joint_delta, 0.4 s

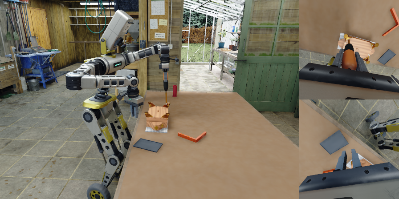R joints 89 73 -94 118 -90 82 -23, 376 -297 171, 2 8 -100, -92 39 1, 17. L joints 109 27 -94 96 -76 93 85, 444 88 302, 6 3 -100, 29 -96 -2, 34. Torso joints 409. Base. Camera 850 -1301 646, -34 88 -32, 93 36 0

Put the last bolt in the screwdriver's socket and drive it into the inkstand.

R505497496506480537534500 L485500488504484490502490 B500500500
